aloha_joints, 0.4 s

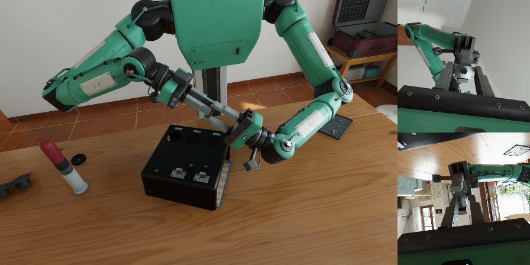R joints 45 57 -41 134 77 -53 2, 494 -118 283, 40 76 -51, -89 46 -1, 22. L joints 50 18 -68 85 -4 60 -16, 508 -109 272, -36 -78 52, 21 47 86, 39. Torso joints 604. Camera 964 -194 624, -74 7 -67, 16 98 -8
[0.874, 0.322, -1.184, 1.485, -0.066, 1.053, -0.283, 0.36, 0.791, 1.000, -0.707, 2.343, 1.344, -0.919, 0.034, 0.20, 0.604]

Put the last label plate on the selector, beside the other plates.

[0.874, 0.322, -1.184, 1.485, -0.066, 1.053, -0.283, 0.27, 0.791, 0.989, -0.713, 2.341, 1.326, -0.922, 0.046, 0.20, 0.604]
